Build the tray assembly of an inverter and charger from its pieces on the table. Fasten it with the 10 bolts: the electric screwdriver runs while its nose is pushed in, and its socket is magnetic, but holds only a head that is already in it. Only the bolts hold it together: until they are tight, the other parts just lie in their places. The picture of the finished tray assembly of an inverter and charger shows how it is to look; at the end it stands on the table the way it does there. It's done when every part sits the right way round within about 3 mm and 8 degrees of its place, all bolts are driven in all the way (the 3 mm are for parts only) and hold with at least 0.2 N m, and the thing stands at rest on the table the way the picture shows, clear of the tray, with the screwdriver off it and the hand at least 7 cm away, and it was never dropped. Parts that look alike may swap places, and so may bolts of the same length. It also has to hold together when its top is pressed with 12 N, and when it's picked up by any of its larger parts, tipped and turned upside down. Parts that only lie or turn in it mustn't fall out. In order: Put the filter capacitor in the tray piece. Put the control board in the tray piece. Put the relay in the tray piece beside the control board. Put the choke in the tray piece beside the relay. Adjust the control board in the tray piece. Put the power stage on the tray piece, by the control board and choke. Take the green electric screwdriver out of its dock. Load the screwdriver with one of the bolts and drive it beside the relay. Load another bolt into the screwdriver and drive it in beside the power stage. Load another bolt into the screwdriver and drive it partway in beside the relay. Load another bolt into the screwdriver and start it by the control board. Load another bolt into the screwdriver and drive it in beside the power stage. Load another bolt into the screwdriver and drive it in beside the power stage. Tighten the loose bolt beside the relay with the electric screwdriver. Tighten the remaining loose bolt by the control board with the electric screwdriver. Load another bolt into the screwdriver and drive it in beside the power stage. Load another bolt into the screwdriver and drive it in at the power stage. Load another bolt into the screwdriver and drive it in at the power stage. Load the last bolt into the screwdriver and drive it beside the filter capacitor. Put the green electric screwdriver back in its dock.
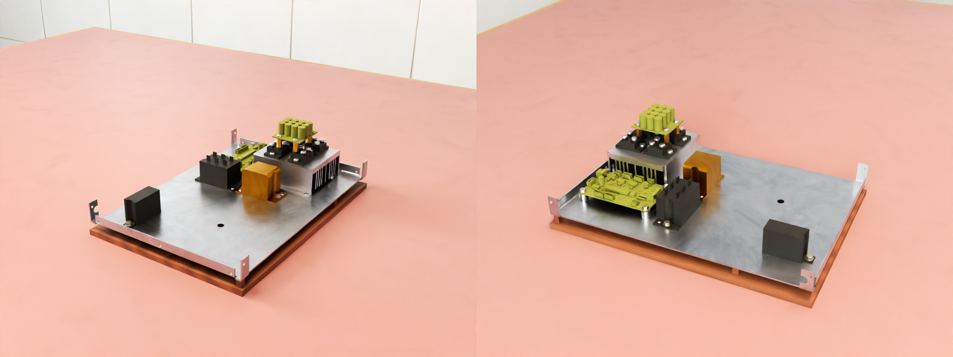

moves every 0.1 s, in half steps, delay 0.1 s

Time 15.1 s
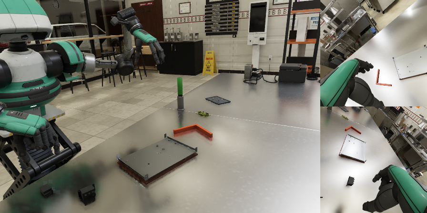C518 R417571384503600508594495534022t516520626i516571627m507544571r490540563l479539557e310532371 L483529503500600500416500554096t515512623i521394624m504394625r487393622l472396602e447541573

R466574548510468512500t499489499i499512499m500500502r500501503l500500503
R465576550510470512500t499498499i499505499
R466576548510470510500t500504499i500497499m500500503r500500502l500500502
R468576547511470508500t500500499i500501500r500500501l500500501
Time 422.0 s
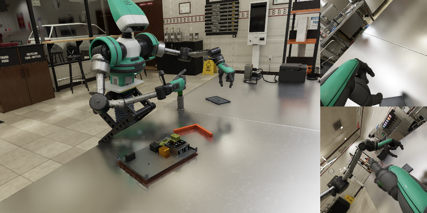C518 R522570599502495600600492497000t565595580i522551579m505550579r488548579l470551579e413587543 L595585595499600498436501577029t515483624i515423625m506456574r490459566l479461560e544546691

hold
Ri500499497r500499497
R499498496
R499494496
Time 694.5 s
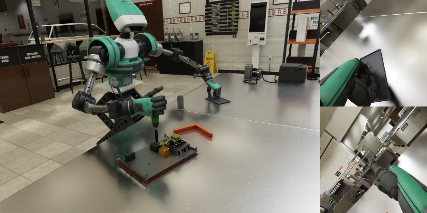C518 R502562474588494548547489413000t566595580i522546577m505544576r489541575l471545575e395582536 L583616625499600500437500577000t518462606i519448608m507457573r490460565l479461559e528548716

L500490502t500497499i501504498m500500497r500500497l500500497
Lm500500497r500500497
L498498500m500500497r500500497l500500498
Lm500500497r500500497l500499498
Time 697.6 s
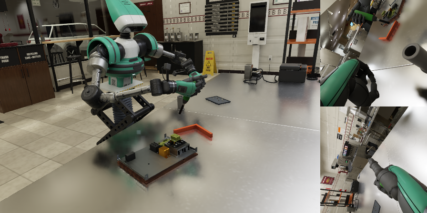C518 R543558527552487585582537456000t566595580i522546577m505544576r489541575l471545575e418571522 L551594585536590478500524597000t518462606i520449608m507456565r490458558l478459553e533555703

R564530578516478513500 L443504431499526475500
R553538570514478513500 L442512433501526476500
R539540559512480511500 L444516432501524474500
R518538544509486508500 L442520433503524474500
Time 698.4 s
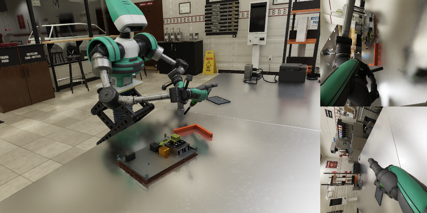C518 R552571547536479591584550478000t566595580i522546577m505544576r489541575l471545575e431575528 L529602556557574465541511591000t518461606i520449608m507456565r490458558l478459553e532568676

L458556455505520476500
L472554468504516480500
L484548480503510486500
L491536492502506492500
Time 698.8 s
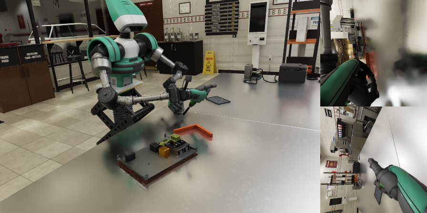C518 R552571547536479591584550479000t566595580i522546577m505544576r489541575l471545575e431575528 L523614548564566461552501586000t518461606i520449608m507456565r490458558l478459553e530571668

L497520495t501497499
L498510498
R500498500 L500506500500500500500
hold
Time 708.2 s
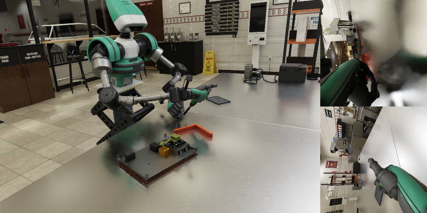C518 R553570546537480591584550477000t566595580i522546577m505544576r489541575l471545575e432575528 L523614548564566461551501586000t518462606i520448608m507456565r490458558l478459553e529572668

R482454470491512494500e470482476 L534456523488482518500t500505500i499492500m500501505r500500503l500501504
R468448455486518491500 L551448529485476525500t499502500i499496500m500500506r500500504
R459448439482522490500 L564442535482468529500t499502500i499496500m499500505l501501503
R451454429482524488500 L573440541481462533500r500500502l501501503
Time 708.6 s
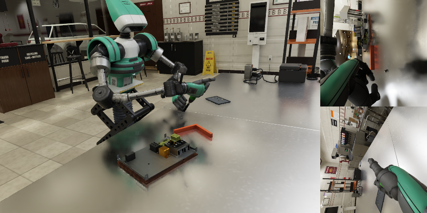C518 R547559534548486587582541461000t566595580i522546577m505544576r489541575l471545575e423571523 L534602556558574465531520593001t518465606i519442607m506456572r490458563l479460558e530571677

R446464424480526488500 L578446548481460535500t500501500i500497500m500500502r500500502l500500502
R444470421480526488500 L580450551481456535500i500499500l500500501
R443474421480526486500 L577458554483452535500t500501500i499499500m500500501r500501501e495496544
R441480421480526486500 L576466556483450535500r500501501
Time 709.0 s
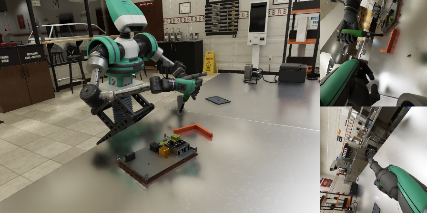C518 R536553517563492577576525440000t566595580i522546577m505544576r489541575l471545575e409569521 L550593567548583471493537593003t518466606i518440607m506456574r490459565l479461559e529570687

R441484421480526486500e442494505 L573472562485448534500t500501500i500499500
R441484421480526486500 L570480565485446534500r500501501
R441486419478528485500 L566484568487444534500t500501500i500499500
R441490419478530485500 L561490572489442533500
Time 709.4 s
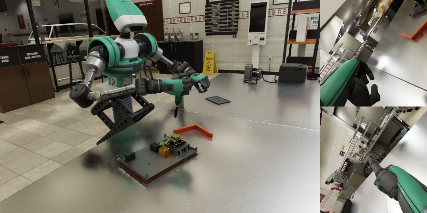C518 R525551500577495564564508424000t566595580i522546577m505544576r489541575l471545575e398569523 L564589581536591478449539577004t517467606i518439607m506456574r490460566l479461559e527571694

R444498425478528485500 L558498575494440531500t500501500i499499500
R452502437480526486500 L556506579494440529500e493500515
R462504454484522489500 L549514581496440528500t500501500i500499500
R475504472487518491500 L540522584498438528500
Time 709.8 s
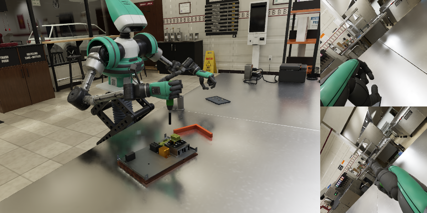C518 R516551487586495550550492414000t566595580i522546577m505544576r489541575l471545575e394575529 L574591598523596486415527545006t517468606i518438608m506456574r490460566l479461559e525571698

R486504487493510494500 L534530582501438527500
L532538582503440525500
L530546584505442524500
L526550585508444522500e493506503
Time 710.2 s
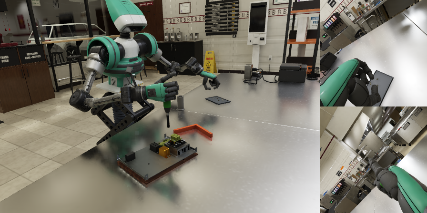C518 R515551486588494548547489412000t566595580i522546577m505544576r489541575l471545575e394577532 L580599616510599493401510505006t517468606i518438608m506456574r490460566l479461559e522574699

L519550577509448518500
L517544569509454514500
L512536553508466512500
L507526536505478507500
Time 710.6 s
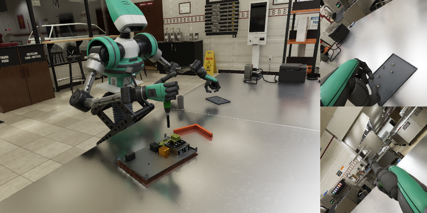C518 R515551486588494548547489413000t566595580i522546577m505544576r489541575l471545575e394578532 L582608629501600499403501476006t517468606i518438608m506456574r490460566l479461559e521575700

L504514519504488503500
L500504508
hold
hold
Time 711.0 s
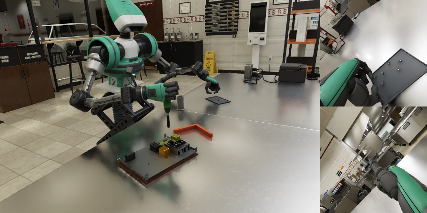C518 R515551486588494548547489413000t566595580i522546577m505544576r489541575l471545575e394578532 L583609631500600500404500473006t517468606i518438608m506456574r490460566l479461559e520575700

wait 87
L498498500500502500500
L493500493500508502500
L485502483500516502500
L469502461500532500500
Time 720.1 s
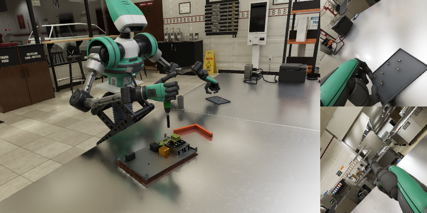C518 R515551486588494548547489413000t566595580i522546577m505544576r489541575l471545575e394578532 L581609629499600501402500478006t517468606i518438608m506456574r490460566l479461559e520575700

L455502442500548500500t500499500
R498498500 L446504426500560500500t500499500e504496501
L441502417498568500500
L438502412498572502500i500501500
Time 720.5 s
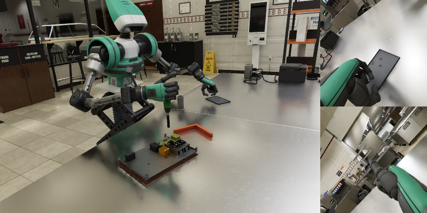C518 R515551486588494548547489413000t566595580i522546577m505544576r489541575l471545575e394578532 L571610614500600501402500519005t518467606i518438608m506456574r490460566l479461559e521575700

L434502413500572502500t500501500i499500500
L434500413500572500500t500498499i500502499m500500499
L436498414498572500500t500501500i500501500m500500501
L438496412498572502500t500498499i500502499m500500499r500500499
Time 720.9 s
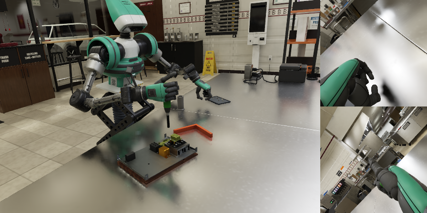C518 R515551486588494548547489412000t566595580i522546577m505544576r489541575l471545575e394578532 L558610596500600502424499565004t518467606i518439607m506457574r490460566l479461559e522576694

L438498414498572502500t501496499i501504499m500500497r500500497l500500497
L438496412498572502500t501494498i501506498l501500497
L440498412498572502500t501495498m500500497r500500497
L439500410500572502500t499503502i499497502m500500502r500500502l500500502
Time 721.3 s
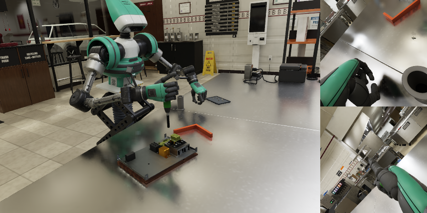C518 R515551486588494548547489412000t566595580i522546577m505544576r489541575l471545575e394578532 L547610580500600501460499592000t518463604i519443606m506457571r490460563l479461557e526575683

L436502412500572502500m500500502r500500502l500500502
L434500411498574502500m500500502
L434500411498572502500m500500502r500500502l500500501
L441498421498566500500t500501500
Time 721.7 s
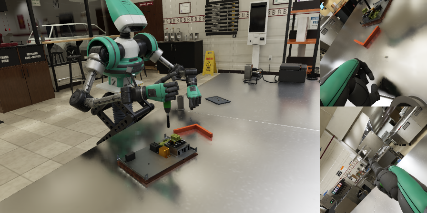C518 R515551486588494548547489412000t566595580i522546577m505544576r489541575l471545575e394578532 L533611559500600501517499598003t517466607i518440608m506457573r491460565l479461559e528573664

L450498435498556500500
L464500454498540502500
L477500471500526502500
L491498486500512500500
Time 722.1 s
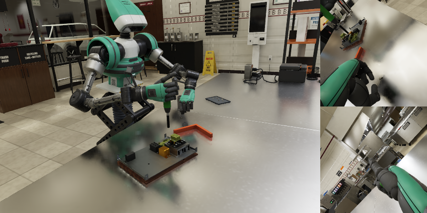C518 R515551486588494548547489412000t566595580i522546577m505544576r489541575l471545575e394578532 L525611548500600501547499588004t517467606i518439608m506457574r491460566l479461559e526570650

L497498495
hold
hold
hold
hold
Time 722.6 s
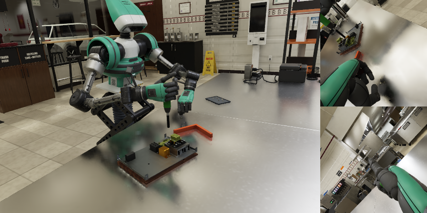C518 R515551486588494548547489413000t566595580i522546577m505544576r489541575l471545575e394578532 L525611548500600501548499588004t517467606i518439608m506457574r491460566l479461559e526569649

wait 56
L500498500500502500500
L500498500500504500500
L500498500498504500500
L500498502498506500500
L500498502500506500500
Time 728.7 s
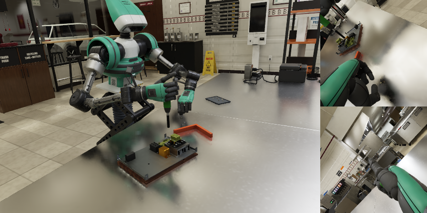C518 R515551486588494548547489413000t566595580i522546577m505544576r489541575l471545575e394578532 L525611548500600500551500586004t517467606i518439608m506457574r491460566l479461559e526569649

L500498502500506500500
hold
L500500500500502500500
hold
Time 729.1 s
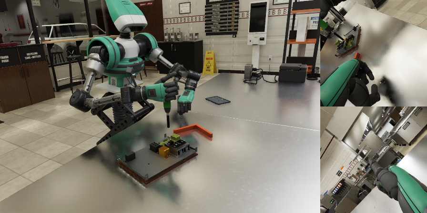C518 R515551486588494548547489413000t566595580i522546577m505544576r489541575l471545575e394578532 L525611548500600500553500584004t517467606i518439608m506457574r491460566l479461559e526569648

hold
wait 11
L497502504
L493506505
L490514508
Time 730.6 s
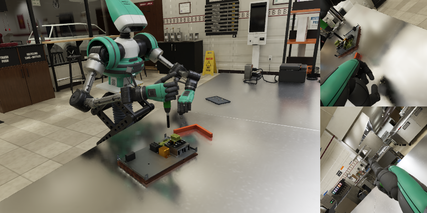C518 R515551486588494548547489413000t566595580i522546577m505544576r489541575l471545575e394578532 L524611548500600500554500584004t517467606i518439608m506457574r491460566l479461559e526569648

L488520508
L488524508
L493520505
L497516504
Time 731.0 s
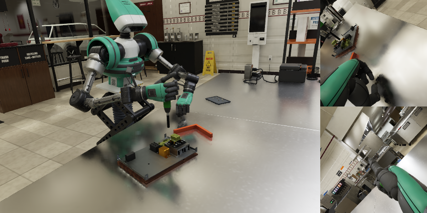C518 R515551486588494548547489413000t566595580i522546577m505544576r489541575l471545575e394578532 L522615549500600500554500584004t517467606i518439608m506457574r491460566l479461559e525572650

L500510502
L500506502
hold
hold
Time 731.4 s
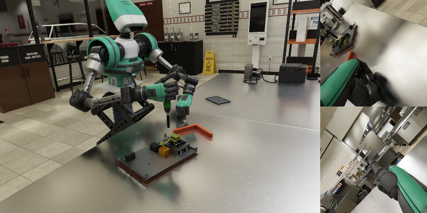C518 R515551486588494548547489413000t566595580i522546577m505544576r489541575l471545575e394578532 L522617550500600500554500584004t517467606i518439608m506457574r491460566l479461559e524572650

L500498500
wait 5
L498500500
hold
L498502500500500502500
hold
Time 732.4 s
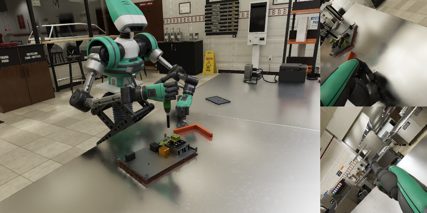C518 R515551486588494548547489413000t566595580i522546577m505544576r489541575l471545575e394578532 L522618549500600500554500584004t517467606i518439608m506457574r491460566l479461559e524572650

hold
L500502500
hold
L500498500
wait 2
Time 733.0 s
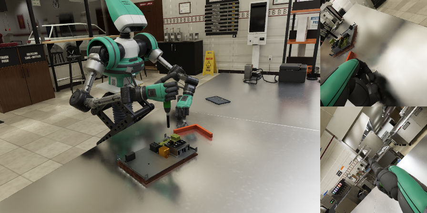C518 R515551486588494548547489413000t566595580i522546577m505544576r489541575l471545575e394578532 L522618549499600500554500584004t517467606i518439608m506457574r491460566l479461559e524572650

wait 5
Lt500498500i500502500
L500500502t500495500i501505500
Li501505500
Li501506500
L500500500i500505500
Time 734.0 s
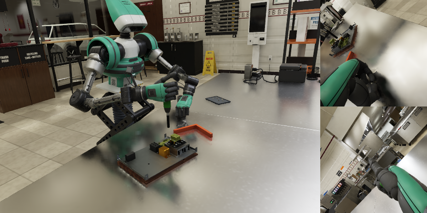C518 R515551486588494548547489413000t566595580i522546577m505544576r489541575l471545575e394578532 L522618549499600500554500584000t517462606i519444608m506457574r491460566l479461559e524572650

Lt500499500i500504500
Lt500498500
Lt500496500
L500498502t500500499i500501499
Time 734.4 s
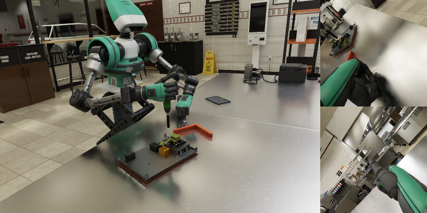C518 R515551486588494548547489413000t566595580i522546577m505544576r489541575l471545575e394578532 L522618549499600500554500584000t517461607i519448608m506457574r491460566l479461559e524572650

Lt501498498i501503498m500500499r500499499l500500499
L500496502i501505497m500500497r500500497l500500497
L500492500
L500488500m500500497r500500497l501500497
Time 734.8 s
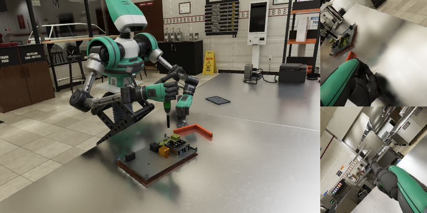C518 R515551486588494548547489413000t566595580i522546577m505544576r489541575l471545575e394578532 L522617549499600500554500584000t518461606i519449608m506457572r491460564l479461557e524572650

L500490500t500497498i501503498m500500497r500500497
Lm500500497l500499498
Lm500500497r499500497l500499498
Lm500500497
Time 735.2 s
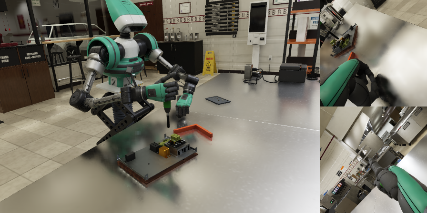C518 R515551486588494548547489413000t566595580i522546577m505544576r489541575l471545575e394578532 L522616549499600500554500584000t518461606i520449608m507457568r490460561l479460554e524572650

Lm500499498r500499498l500499499
Lm500499498
Lr500499499
Lr500499499
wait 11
R500496500
R500488492 L498496502498500498500
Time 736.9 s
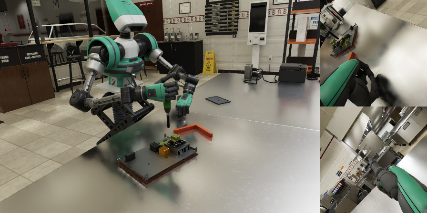C518 R515551486588494548547489413000t566595580i522546577m505544576r489541575l471545575e394578532 L522616549499600500554500584000t518461606i520449608m507456565r490459558l479459553e524572650

R504478482502498502500 L498494502
R509462467503494505500 L496494499497498493500
R517446457505492505500 L495494497494498491500
R528430451507488507500 L493496496494498491500
